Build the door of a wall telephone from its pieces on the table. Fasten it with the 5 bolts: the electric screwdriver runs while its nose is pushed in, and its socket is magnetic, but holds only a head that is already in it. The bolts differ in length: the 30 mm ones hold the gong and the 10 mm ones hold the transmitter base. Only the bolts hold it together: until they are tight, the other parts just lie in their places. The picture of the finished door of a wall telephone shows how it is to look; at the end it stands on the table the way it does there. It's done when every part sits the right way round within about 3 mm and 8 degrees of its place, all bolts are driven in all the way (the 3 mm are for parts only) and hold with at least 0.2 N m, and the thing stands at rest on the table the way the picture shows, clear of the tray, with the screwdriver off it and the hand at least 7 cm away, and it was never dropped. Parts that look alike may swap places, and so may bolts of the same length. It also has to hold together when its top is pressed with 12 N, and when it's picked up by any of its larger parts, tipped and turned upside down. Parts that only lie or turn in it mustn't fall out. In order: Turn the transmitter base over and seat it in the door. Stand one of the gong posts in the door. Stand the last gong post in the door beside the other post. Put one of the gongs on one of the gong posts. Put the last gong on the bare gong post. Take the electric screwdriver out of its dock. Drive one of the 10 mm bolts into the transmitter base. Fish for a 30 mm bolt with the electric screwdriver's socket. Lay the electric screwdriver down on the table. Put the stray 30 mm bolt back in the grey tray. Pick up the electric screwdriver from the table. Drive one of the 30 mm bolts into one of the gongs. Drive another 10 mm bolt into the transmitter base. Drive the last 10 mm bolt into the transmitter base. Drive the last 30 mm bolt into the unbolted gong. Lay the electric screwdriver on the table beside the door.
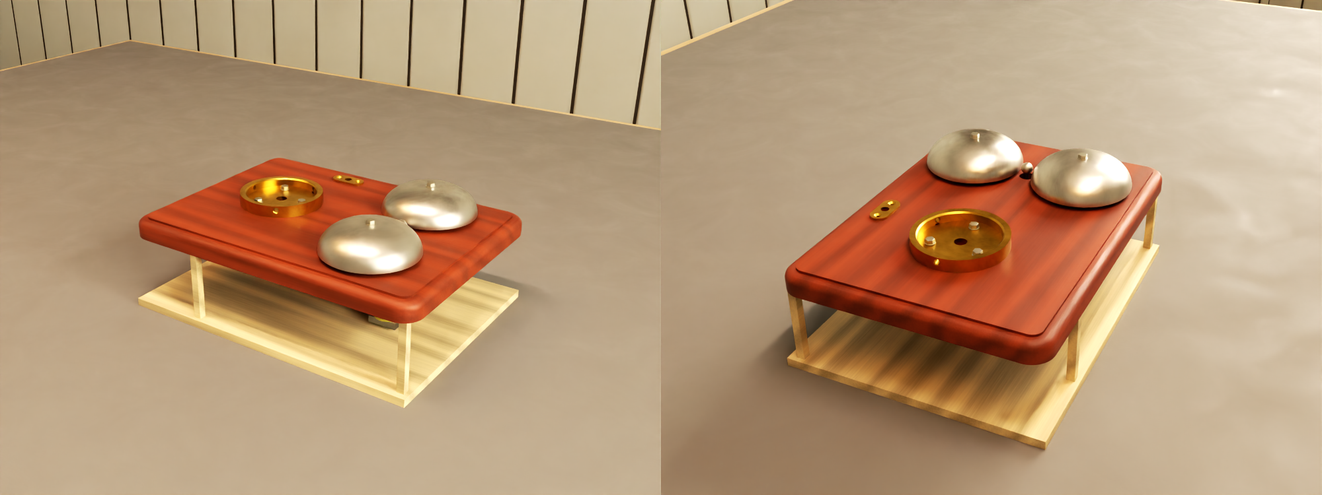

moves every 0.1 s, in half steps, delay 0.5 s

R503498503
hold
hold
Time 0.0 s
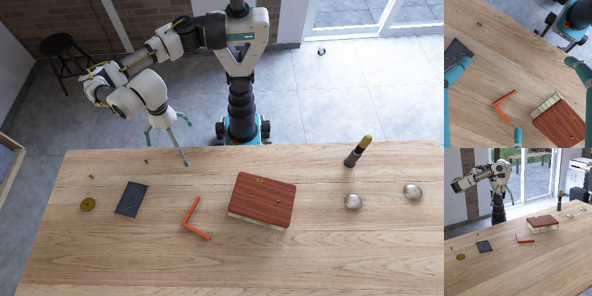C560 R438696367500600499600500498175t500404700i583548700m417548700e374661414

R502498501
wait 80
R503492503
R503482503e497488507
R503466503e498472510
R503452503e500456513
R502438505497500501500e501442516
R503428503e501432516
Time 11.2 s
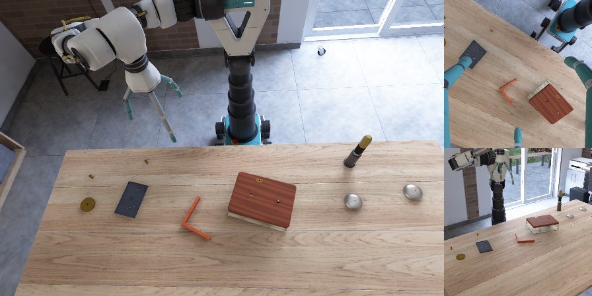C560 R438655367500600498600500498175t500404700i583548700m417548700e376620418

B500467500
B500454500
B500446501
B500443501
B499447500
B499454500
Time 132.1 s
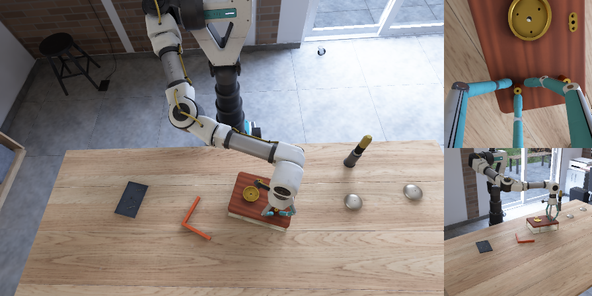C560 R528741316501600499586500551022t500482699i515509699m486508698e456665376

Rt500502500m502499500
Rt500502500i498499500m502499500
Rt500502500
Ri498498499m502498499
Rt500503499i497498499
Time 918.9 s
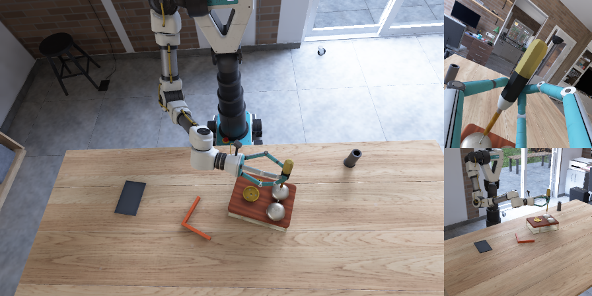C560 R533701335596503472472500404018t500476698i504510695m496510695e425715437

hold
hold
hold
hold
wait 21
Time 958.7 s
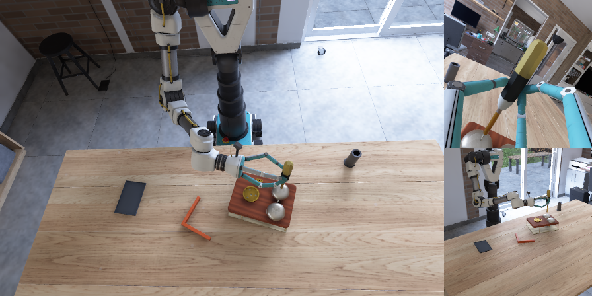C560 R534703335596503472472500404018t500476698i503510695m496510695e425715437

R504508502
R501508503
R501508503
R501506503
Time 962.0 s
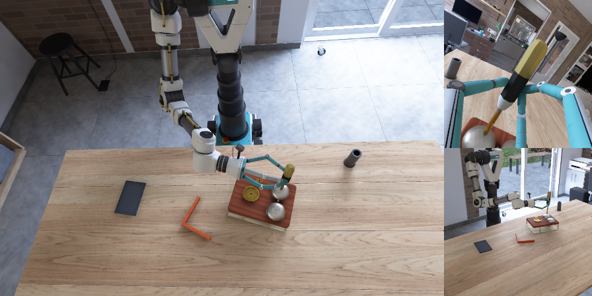C560 R535707334596506472472500404018t500476698i503510695m496510695e426715437

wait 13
R504494502
R504492502501500503500
R504492502500500504500
hold
hold
hold
hold
hold
hold
hold
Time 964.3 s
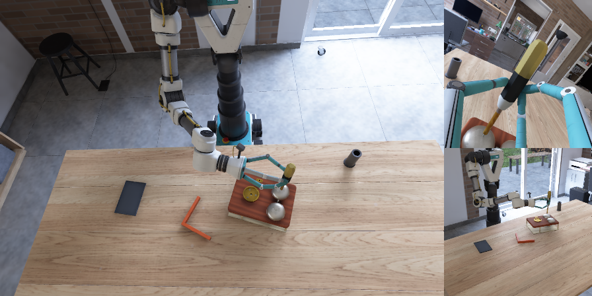C560 R535706334596508472472500404018t500476698i503510695m496510695e425714436

hold
hold
hold
hold
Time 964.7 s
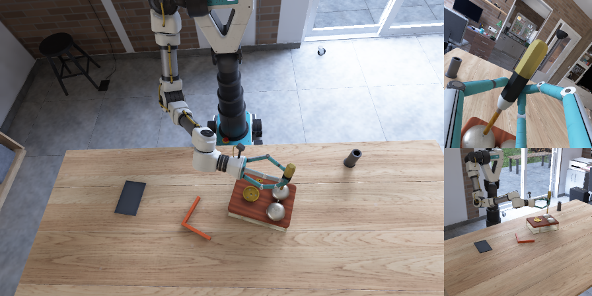C560 R535706334596508472472500404018t500476698i503510695m496510695e425714436

hold
hold
R502498505
R502500505
R501502503
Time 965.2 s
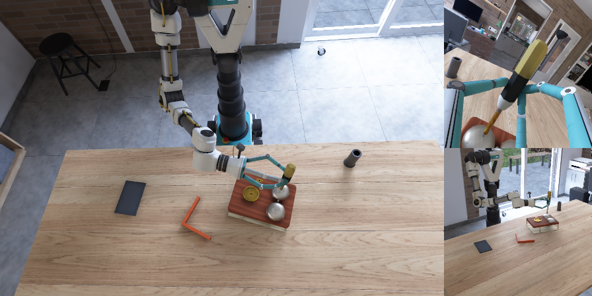C560 R535706334596508472472500404018t500476698i503510695m496510695e425714436

R501502503
hold
R501500503
R501502503
hold
R502498501
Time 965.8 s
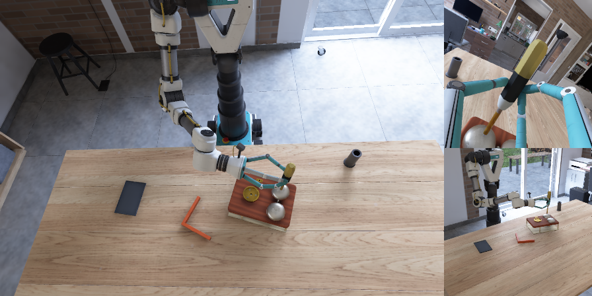C560 R535706334596508472472500404018t500476698i503510695m496510695e425714436

hold
hold
hold
hold
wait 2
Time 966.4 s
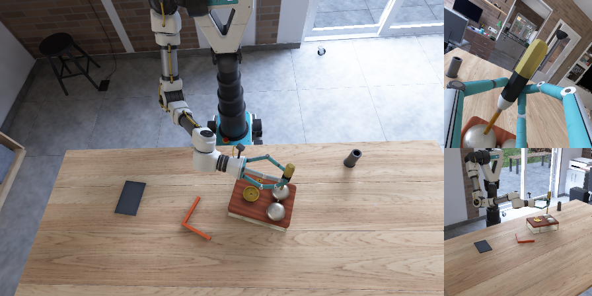C560 R535707334596508472472500404018t500476698i504510695m496510695e425715436

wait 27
R501502503
R501504503
R501506503
hold
R502506501
hold
R501506503
R501506503
hold
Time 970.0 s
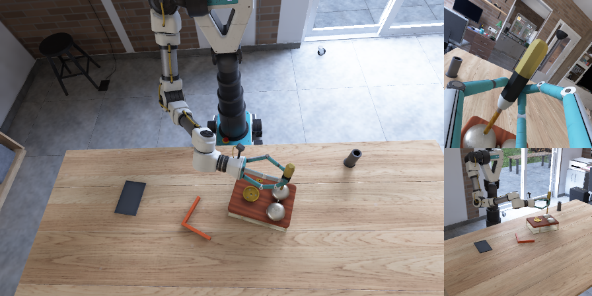C560 R535707334596507472472500404018t500476698i504510695m497510695e425715436

Ri479480487
R502506501
hold
hold
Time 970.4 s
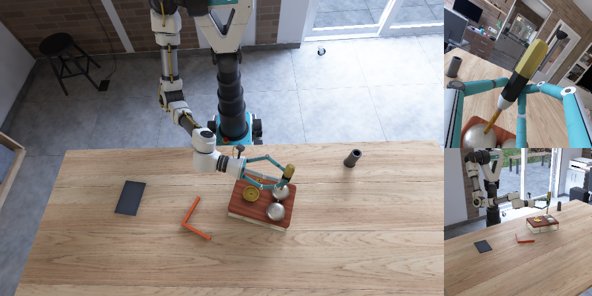C560 R535707334596507472472500404018t500476698i504510695m497510695e425715436

R501506503
R501506503
hold
hold
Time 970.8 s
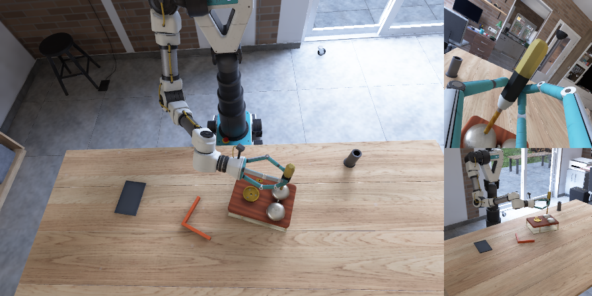C560 R535707334596507472472500404018t500476698i504510695m497510695e425715436

R502506501
hold
R501506503
R501506503
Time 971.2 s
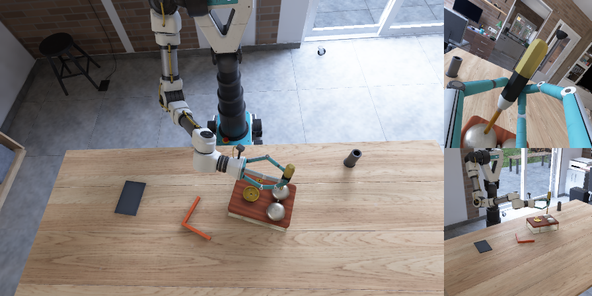C560 R535708334596507472472500404018t500476698i504510695m497510695e426715436

hold
R501506503
hold
hold
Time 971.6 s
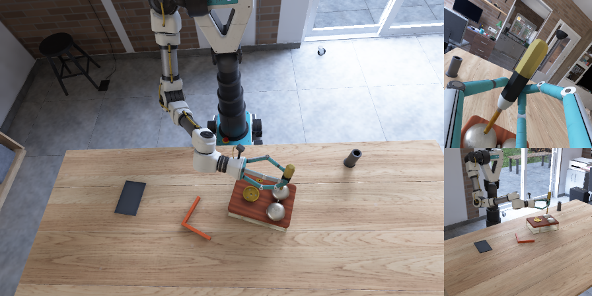C560 R535708334596507472472500404018t500476698i504510695m497510695e426715436

hold
R502506501
hold
hold
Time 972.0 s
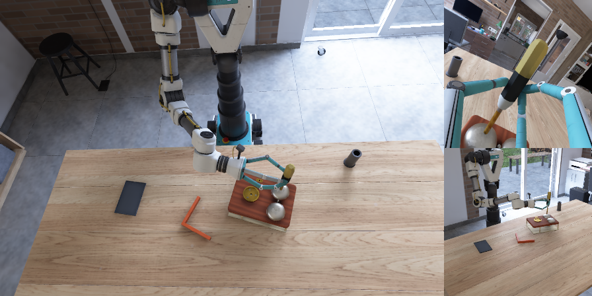C560 R535708334596507472472500404018t500476698i504510695m497510695e426715436

hold
Rm520480488
hold
hold
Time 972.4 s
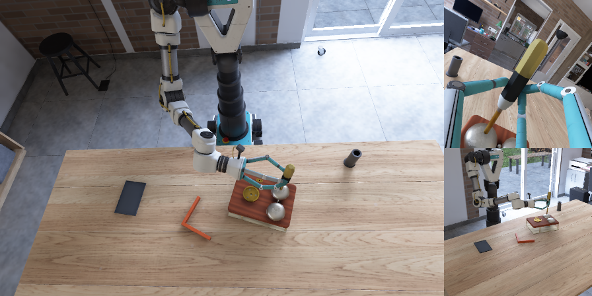C560 R535708334596507472472500404018t500476698i504510695m497510695e426715437

hold
hold
R501506503
hold
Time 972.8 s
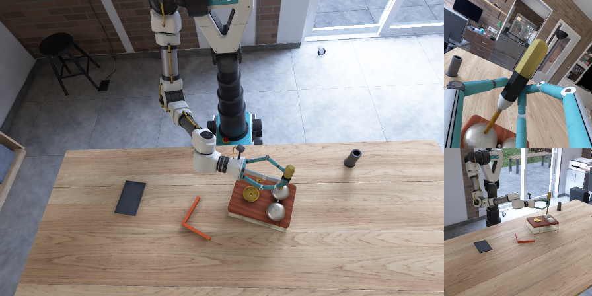C560 R535708334596507472472500404018t500476698i504510695m497510695e426715436

hold
R501506503
R500506504
R498506504
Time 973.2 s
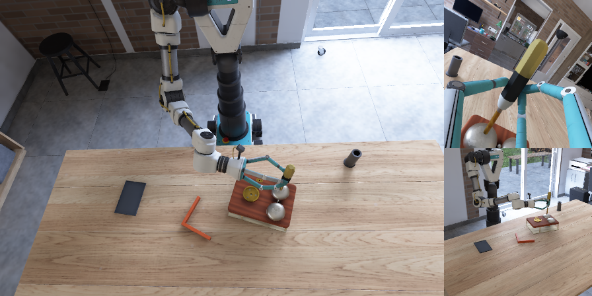C560 R535708334596507472472500404018t500476698i504510695m497510695e426715436

hold
hold
R501506503
R501506503
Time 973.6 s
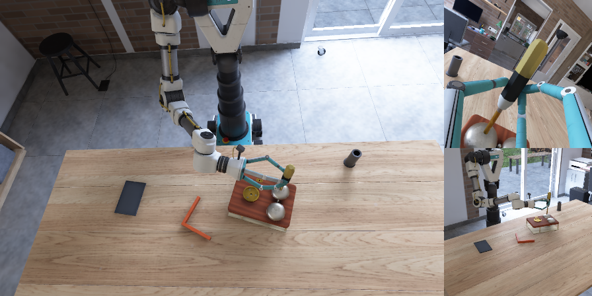C560 R535709334596507472472500404018t500476698i504510695m497510695e426715437

hold
R499506502
hold
hold
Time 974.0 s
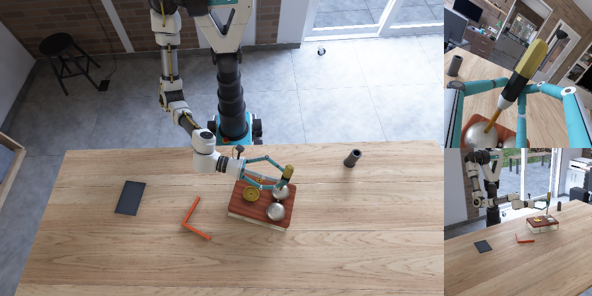C560 R534709335596507472472500404018t500476698i504510695m497510695e425715437

R501506503
R501506503
hold
Rm520479487
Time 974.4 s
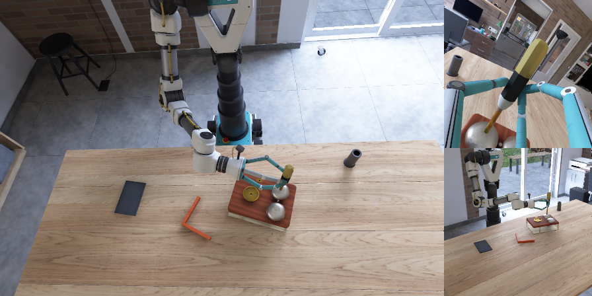C560 R534709335596507472472500404018t500476698i504510695m497510695e425715437

hold
R502506501t500530490i478477485m521477486
Rt500528491m520476486
hold
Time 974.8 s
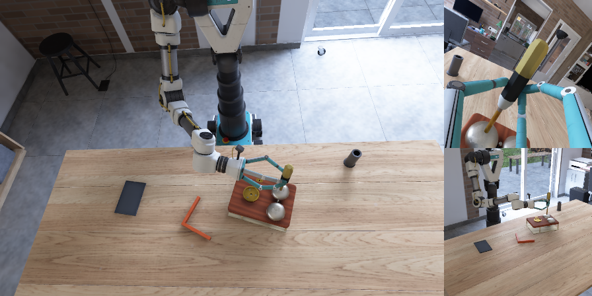C560 R534709335596507472472500404018t500476698i504511695m497511695e425715437

Rt500531489i479480487m520479487
R501506503t500532489
hold
hold
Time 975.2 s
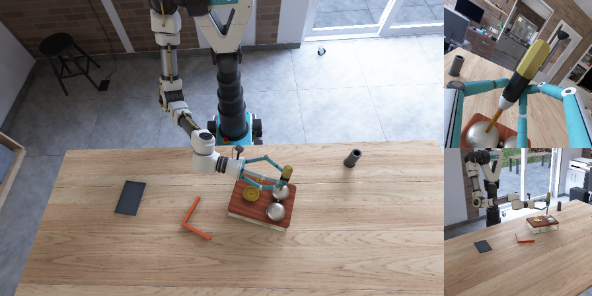C560 R534709335596507473473500404019t500477697i504512695m497512695e425715437

hold
hold
hold
R502508501
hold
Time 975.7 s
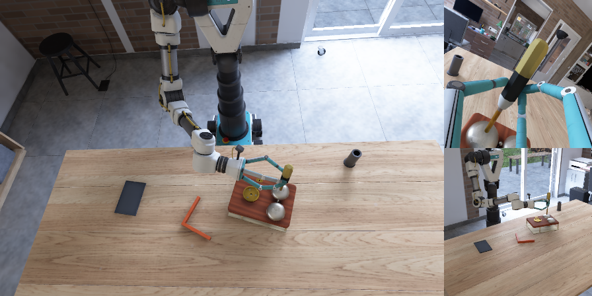C560 R534709335596507472472500404018t500476698i504510695m497510695e425715437

R502506501
hold
hold
R501506503
Ri478481487
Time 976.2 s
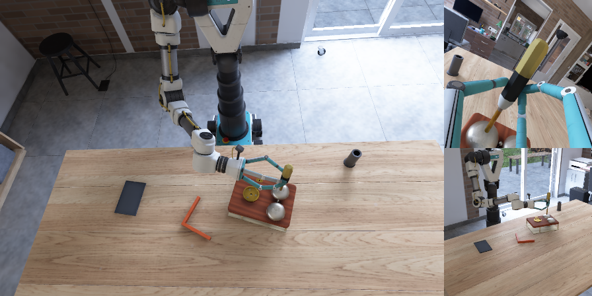C560 R534710335596507472472500404018t500476698i504510695m497510695e425715437

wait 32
Ri477482486
hold
hold
Ri480480487
R501504503
R501500503
R501494503
R502488501
R502478501i479480488
R502474501
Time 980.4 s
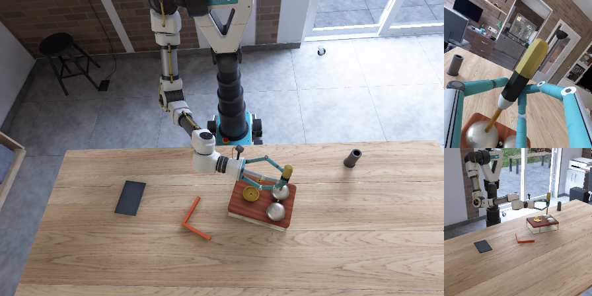C560 R534710335596507472472500404018t500476698i504511695m497511695e425715437

R502470501
R501474503i480480488
hold
R501492503
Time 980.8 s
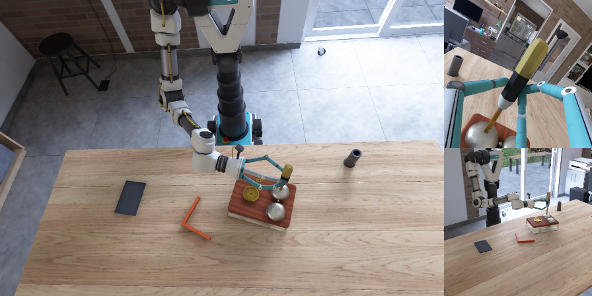C560 R534709335596508472472500404018t500476698i504510694m496510695e425715437

hold
hold
hold
hold
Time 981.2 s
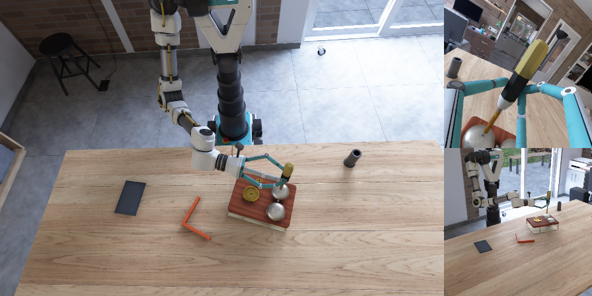C560 R534705335596508472472500404018t500476698i503511694m496510695e424714436

Ri480481488
hold
hold
hold
hold
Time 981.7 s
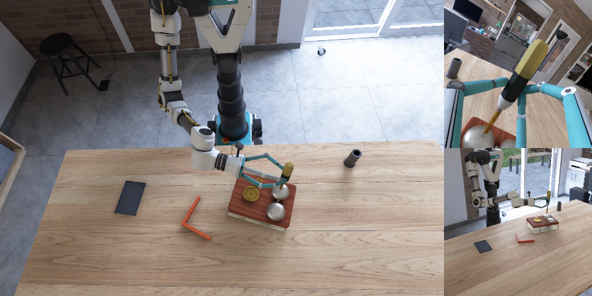C560 R534705335596508472472500404018t500476698i503511694m496510695e424714436

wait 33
Ri480482489
hold
hold
hold
hold
hold
R502494505501498503500
R501492512501496507500
R501488522500492513500
R498484532499486522500
R497482545499480530500
R497480556500474539500i480480488m521479487
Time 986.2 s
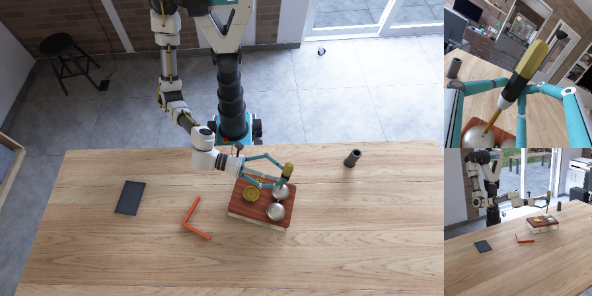C560 R534705335596508472472500404019t500476698i503511695m496511695e424714436

R497490565498470547500
R496498571496468551500
R498514572495470555500
R498526572494472557500
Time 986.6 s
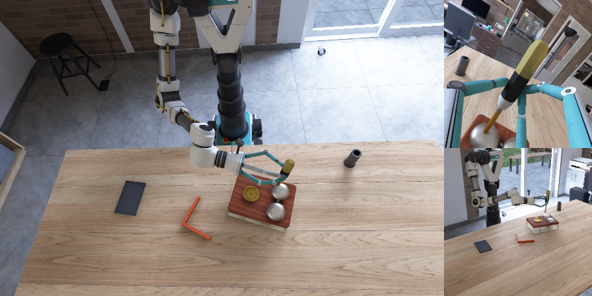C560 R534704338596516477477498403019t500476698i503511695m496511695e422713435

R500538568493476558500
R501548564492478560500
R503560561491484562500
R506568558491490562500
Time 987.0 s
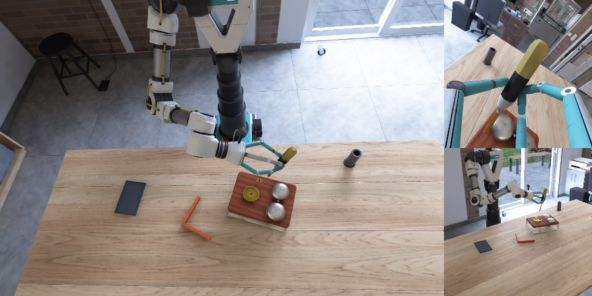C560 R532705349591540492494493400018t500476698i503511695m496511695e415706426

R509576552491498562500
R510580546493504563500m522479487
R509582542496510562500
R509582537498514563500m521480487
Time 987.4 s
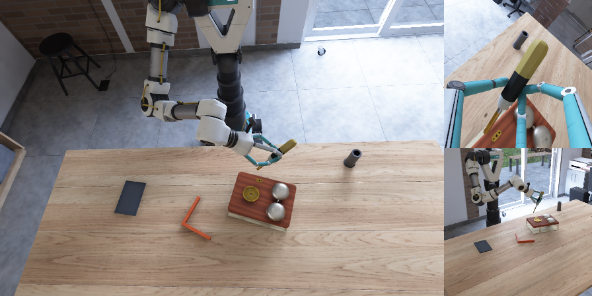C560 R531713361574567501511490401018t500476698i503511695m496511695e414699418

R509580533499518559500
R508580530503520556500
R508570526504520550500
R508560521504518544500
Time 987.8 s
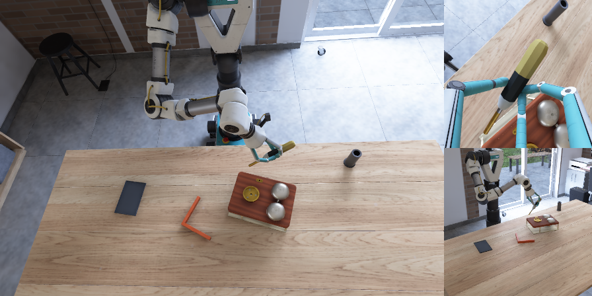C560 R530727369546589499515491402018t500476698i504511695m496511695e420695412

R506544516503516532500e562488493
R506532511503512523500e542484491
R503516508
hold
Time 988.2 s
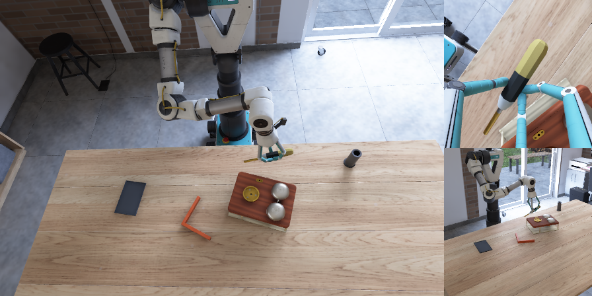C560 R529742374515599497508496400019t500476698i504511695m496511695e434693409

hold
R501498503
R502498501500500500500
hold
